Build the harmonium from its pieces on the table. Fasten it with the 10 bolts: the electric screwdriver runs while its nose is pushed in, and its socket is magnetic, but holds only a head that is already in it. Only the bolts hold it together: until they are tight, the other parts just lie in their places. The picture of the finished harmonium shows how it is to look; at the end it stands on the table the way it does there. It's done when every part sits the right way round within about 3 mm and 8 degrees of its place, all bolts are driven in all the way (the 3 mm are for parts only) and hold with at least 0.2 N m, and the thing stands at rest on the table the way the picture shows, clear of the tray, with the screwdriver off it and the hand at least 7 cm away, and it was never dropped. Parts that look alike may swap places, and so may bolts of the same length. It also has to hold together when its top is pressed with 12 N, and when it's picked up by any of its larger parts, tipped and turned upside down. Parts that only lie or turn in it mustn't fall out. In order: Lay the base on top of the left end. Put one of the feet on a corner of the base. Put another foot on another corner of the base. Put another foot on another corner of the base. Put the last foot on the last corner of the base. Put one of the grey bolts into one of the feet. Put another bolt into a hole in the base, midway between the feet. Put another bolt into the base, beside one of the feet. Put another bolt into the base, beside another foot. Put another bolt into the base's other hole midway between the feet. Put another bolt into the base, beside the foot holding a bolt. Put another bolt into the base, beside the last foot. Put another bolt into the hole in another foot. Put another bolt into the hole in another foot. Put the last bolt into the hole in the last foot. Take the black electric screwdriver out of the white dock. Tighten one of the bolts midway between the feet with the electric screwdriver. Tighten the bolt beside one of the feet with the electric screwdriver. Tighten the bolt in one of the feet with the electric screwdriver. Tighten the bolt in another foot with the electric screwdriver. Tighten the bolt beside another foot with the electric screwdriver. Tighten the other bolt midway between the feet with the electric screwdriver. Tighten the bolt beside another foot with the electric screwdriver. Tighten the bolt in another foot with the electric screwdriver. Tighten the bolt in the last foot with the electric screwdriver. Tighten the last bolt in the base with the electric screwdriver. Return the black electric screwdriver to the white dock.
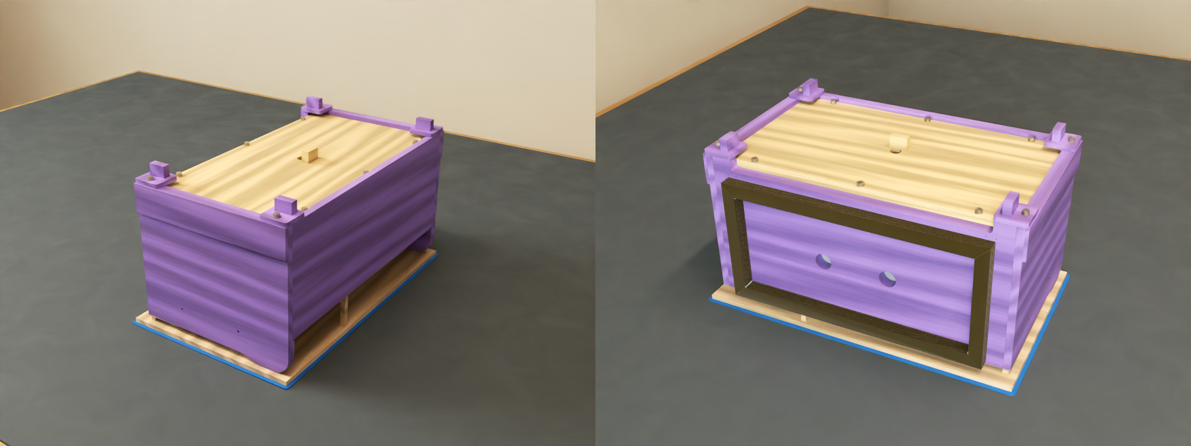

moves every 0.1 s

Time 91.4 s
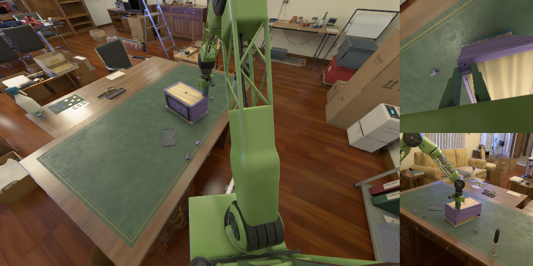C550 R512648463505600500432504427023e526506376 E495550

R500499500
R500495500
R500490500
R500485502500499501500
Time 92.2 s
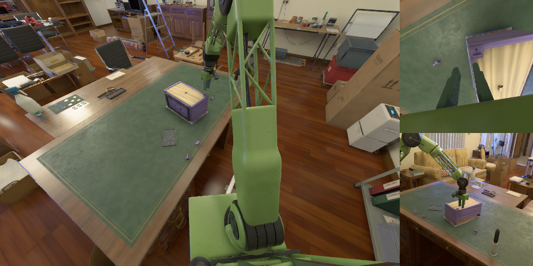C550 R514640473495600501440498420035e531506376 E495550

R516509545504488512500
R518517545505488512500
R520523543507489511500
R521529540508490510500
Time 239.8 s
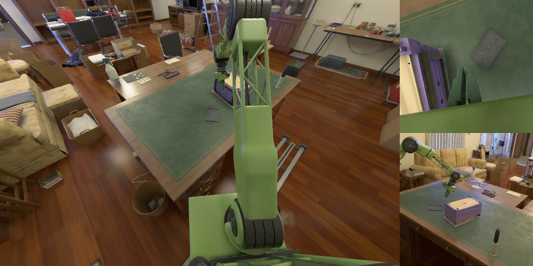C550 R546649477516593466422491438006e541527398 E495550

R514491542515506511500
R514491541516505510500
R515491541516505510500
R516492541517505509500
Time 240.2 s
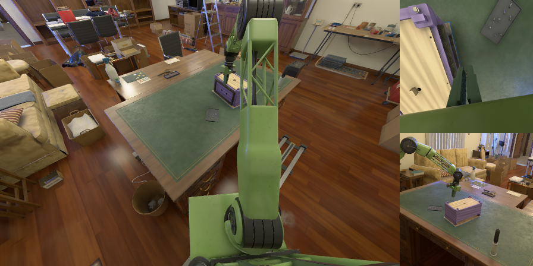C550 R552645494499599487419492442006e551527398 E495550

R518496538516505508500
R514500530513504506500
R511505522510503504500
R505510511
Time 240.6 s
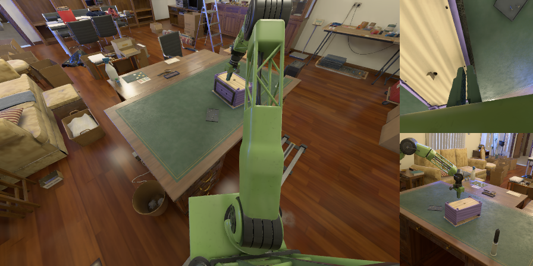C550 R558644507490599506416495446006e558528398 E495550

R502512503502501501500
R500510501
R500505500
R500502500
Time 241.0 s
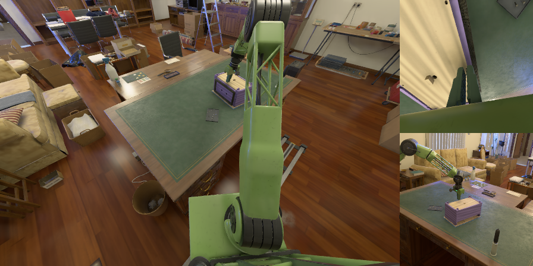C550 R559648508489599508416495446006e558529399 E495550

hold
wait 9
R500501500
R500502500
R500504500
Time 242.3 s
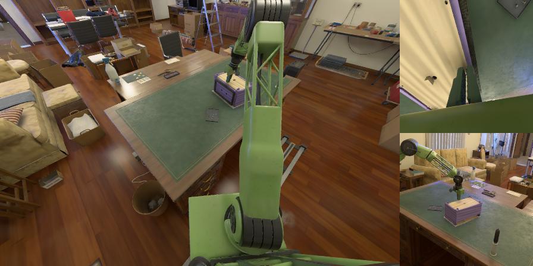C550 R559648508489599508416495446006e558529399 E495550

R500504500
hold
R500501500
hold
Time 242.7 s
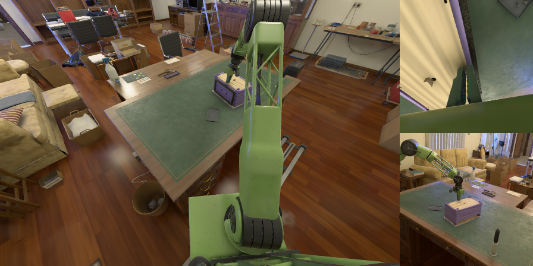C550 R559649508489599508416495446006e558530400 E495550

R499501500
hold
R499500500501500500500
R500500500502500501500
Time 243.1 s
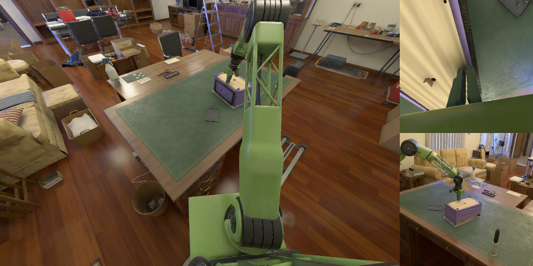C550 R558649508489599509416495446006e558530400 E495550

R500501500503500502500
R500501500503500502500
R500500500502500501500
R500500500
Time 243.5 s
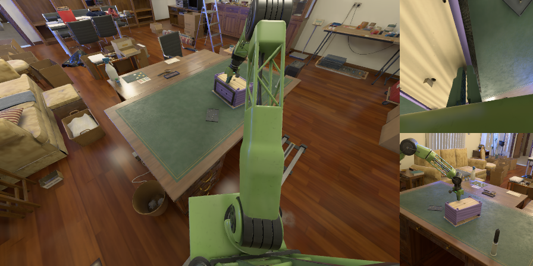C550 R558649508487598512416495446006e559528399 E495550

hold
hold
hold
hold
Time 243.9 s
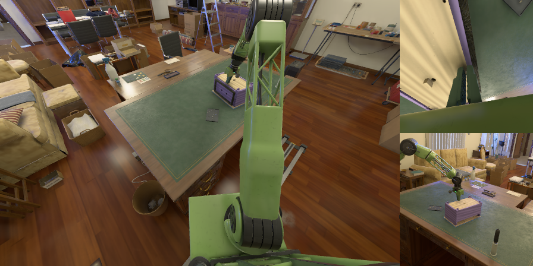C550 R558650508487598512416495446006e559528398 E495550

hold
hold
hold
R500500500500500500514
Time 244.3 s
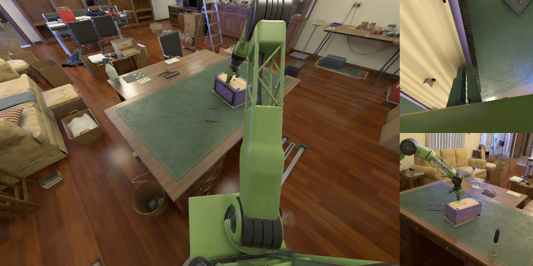C550 R558650508487598512416495446006e559528398 E495550

R500500500500500500505
hold
hold
R500500500
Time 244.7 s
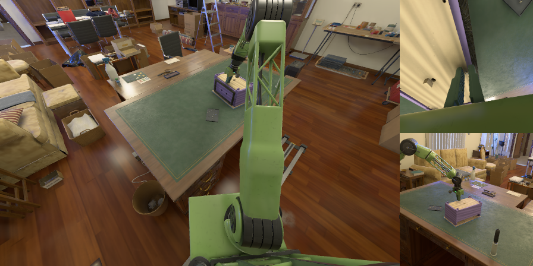C550 R558650508487598512416495446011e559528398 E495550

R500495500
R499490499
R497487497499499499500
R493489493496497498500
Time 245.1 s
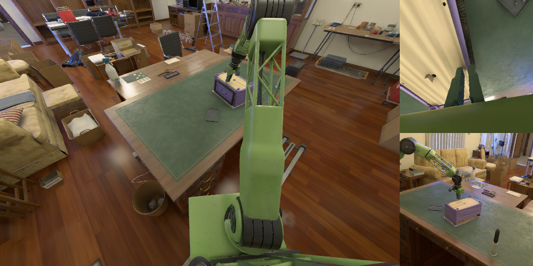C550 R558646507488599511417495445011e559527397 E495550

R483495483491492494500
R474501473487488489503
R468506466484485485500
R469509463482484483500
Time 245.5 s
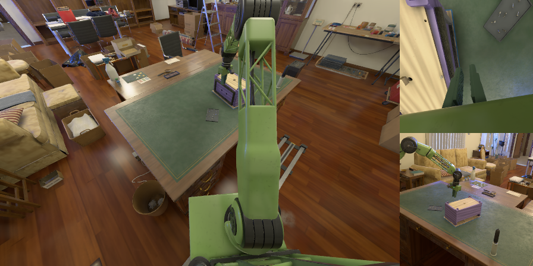C550 R546647496505599490427497431014e548526397 E495550

R471512463483484482500
R473512465484483481500
R476512467486484480500
R478513470488485480500
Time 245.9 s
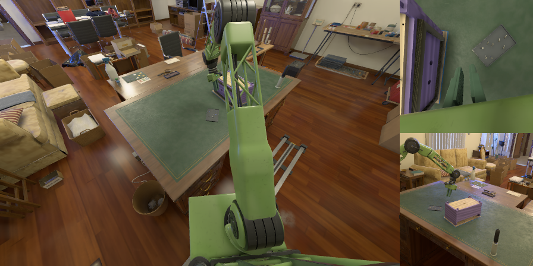C550 R535652481536590475445499417014e530530399 E495550

R479513473489485481500
R480513475490485481500
R481514478492485481500
R481515480494485481500
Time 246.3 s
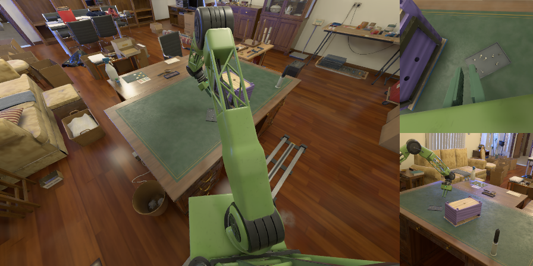C550 R526658471564573476464500407014e513535399 E495550

R481517483495485482500
R482521486496485483500
R483527488498487484500
R485531490499489486500
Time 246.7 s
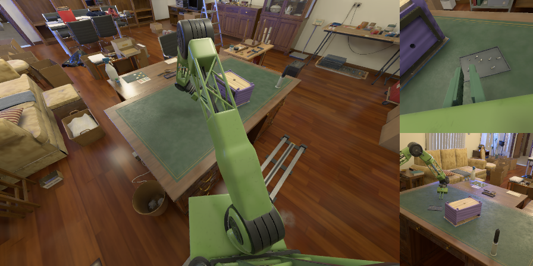C550 R518668465583554488484503401014e496543400 E495550

R489531493499491490500
R493528495499494495500
R497521498500498498500
R499515499500499499500
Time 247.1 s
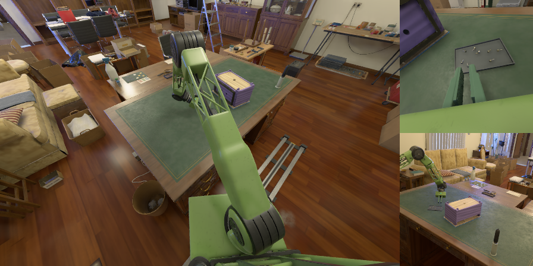C550 R515678464588548494492503400014e488553403 E495550

R499510499
R499507499
hold
hold
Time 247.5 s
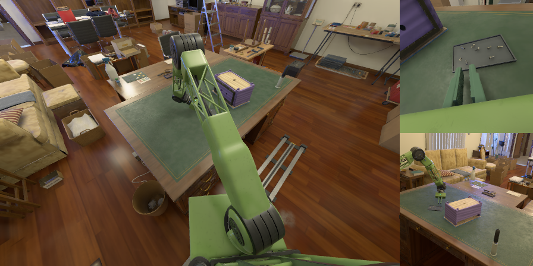C550 R515682463588547495492503400014e487555403 E495550

hold
hold
hold
hold
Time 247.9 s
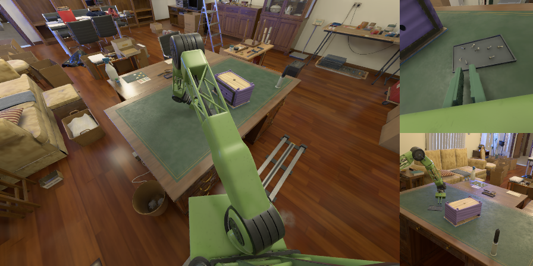C550 R515682463588547495492503400014e487555404 E495550

hold
hold
hold
hold
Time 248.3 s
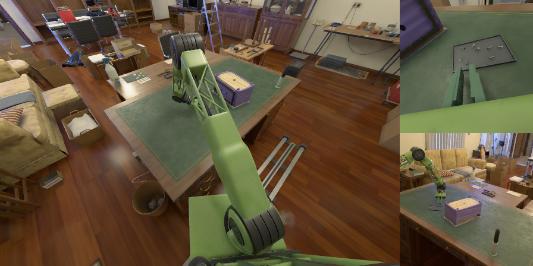C550 R515682463588547495492503400014e487555404 E495550

hold
hold
hold
hold
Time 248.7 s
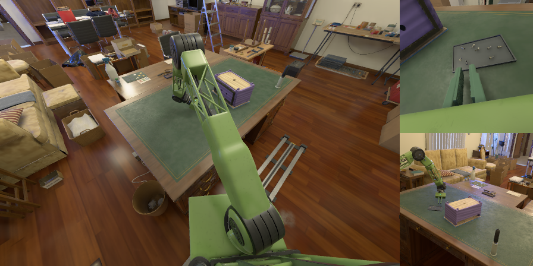C550 R515682463588547495492503400014e487555404 E495550

hold
hold
hold
hold
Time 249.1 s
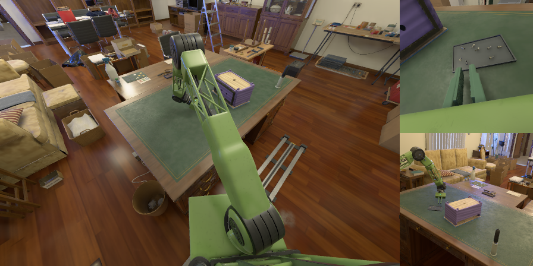C550 R515682463588547495492503400014e487555404 E495550

hold
hold
hold
hold
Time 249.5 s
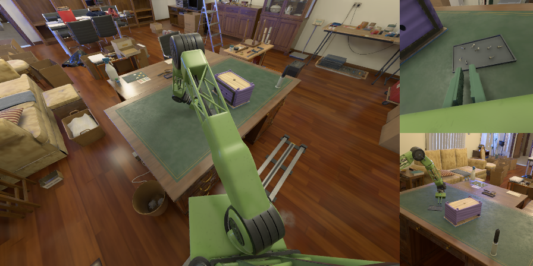C550 R515682463588547495492503400014e487555404 E495550

hold
hold
hold
hold
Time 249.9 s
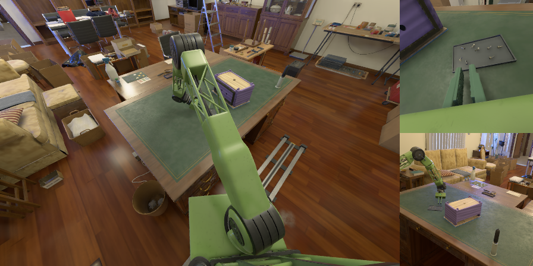C550 R515682463588547495492503400014e487555404 E495550

hold
hold
hold
hold
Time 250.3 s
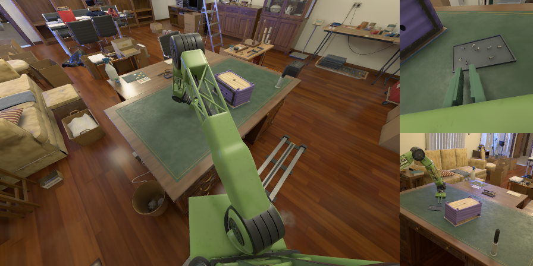C550 R515682463588547495492503400014e487555404 E495550

hold
hold
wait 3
R501500500
R507501500500498500500
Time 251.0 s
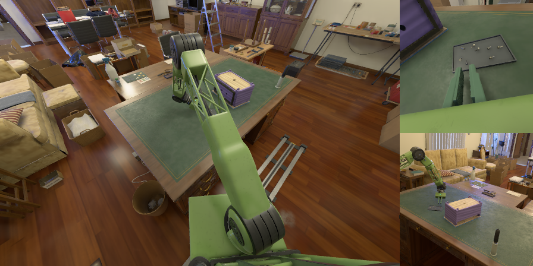C550 R515682463588547495493503400014e488555404 E495550

R513503499500497500500
R517504499
R517505498
R514505499
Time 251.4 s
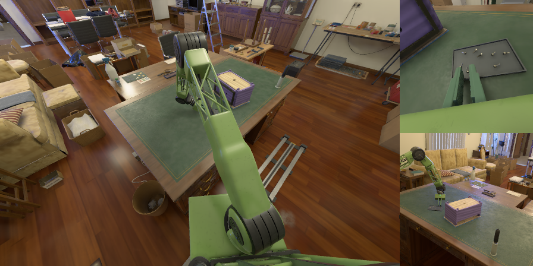C550 R522684463588547497495503400014e491554405 E495550

R509505500
R504505500
R502504500
R501503500
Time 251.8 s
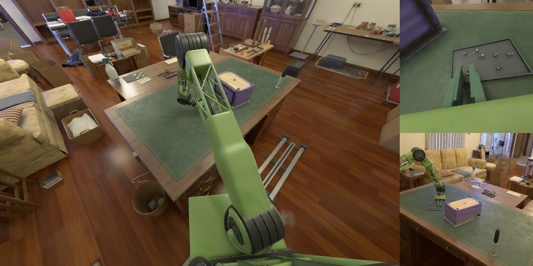C550 R524685463588547497495503400014e492555406 E495550

hold
R500500500500500500486
hold
hold
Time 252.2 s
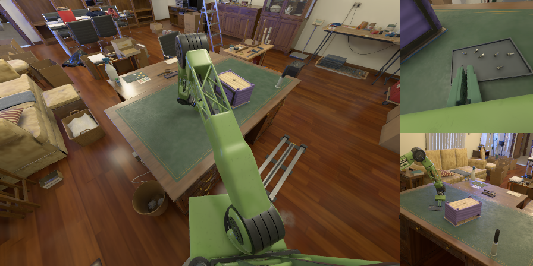C550 R524686463588547497495503400007e493555406 E495550

hold
hold
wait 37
R500497500
R500492500
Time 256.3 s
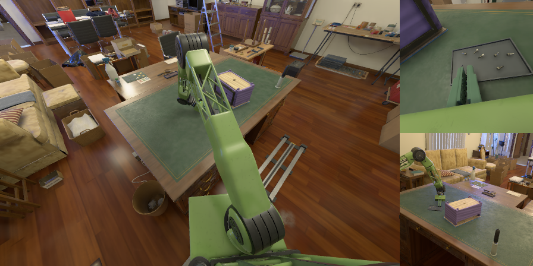C550 R524685463588547497495503400006e493555406 E495550

R500485500
R500480501
R501472504502503502500
R503465509504506504500
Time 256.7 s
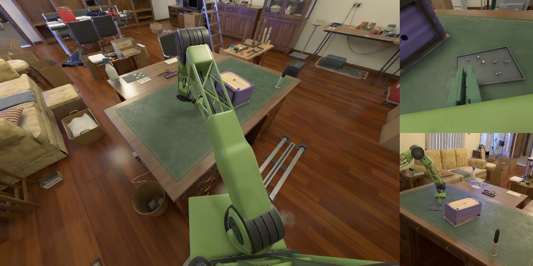C550 R524677464587548496493504400006e495549403 E495550

R506462516506509507500
R507466522508513510500
R507471527510515513500
R507476531512516514500
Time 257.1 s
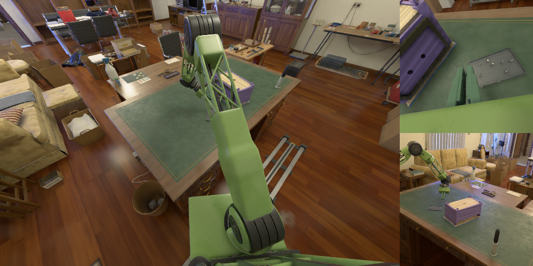C550 R527661473578561487475513404006e505539400 E495550

R508480536514517515500
R509483539514518516500
R510484541515519517500
R510485544516519517500
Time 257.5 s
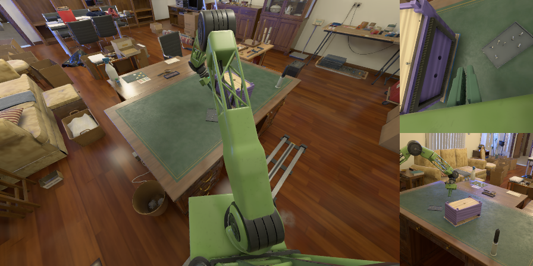C550 R532652489557580483446522419006e518537402 E495550

R510487546517519517500
R511488548517519517500
R512488549517518517500
R513488549518518517500
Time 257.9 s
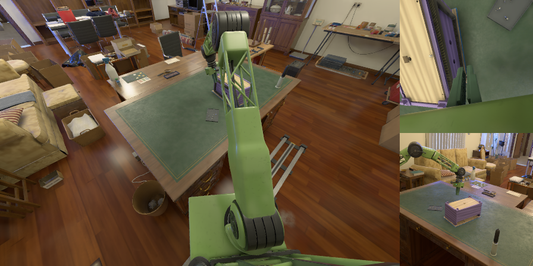C550 R537646509532595492420522443006e531539405 E495550

R514490548518517516500
R515492546517516515500
R512499538514513513500
R510504527511509510500
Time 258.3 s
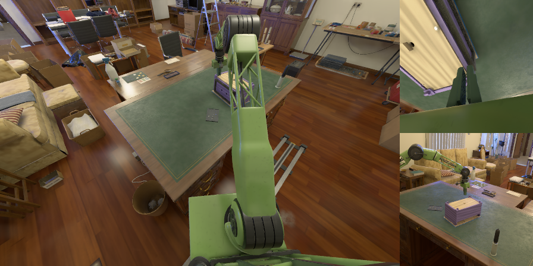C550 R543642527510599509406513468006e542542408 E495550

R506509515507505505500
R502511506503502502500
R499510501
R500507499
